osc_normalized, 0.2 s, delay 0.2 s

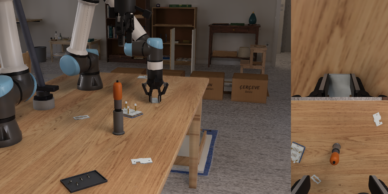R 499 -256 362, -1 1 -100, 0 -100 -1, 85. L 499 212 24, 0 0 -100, -94 -33 -1, 33. Camera 910 -1527 524, -25 93 -27, 97 26 0

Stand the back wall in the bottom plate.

[-0.001, 0.046, -0.039, 0.047, 0.019, 0.028, -0.50, -0.008, -0.021, 0.071, -0.020, -0.014, -0.027, 0.45]
